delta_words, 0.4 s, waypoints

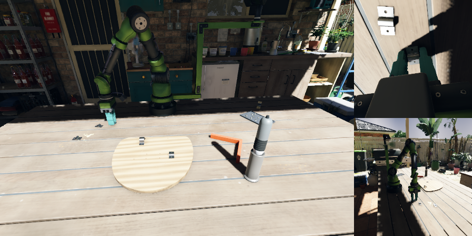R -349 409 751, 0 100 0, -5 0 100, 24. Camera 422, -1 47 88, 100 2 0

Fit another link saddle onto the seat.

R up 1 ccw 1 close 8
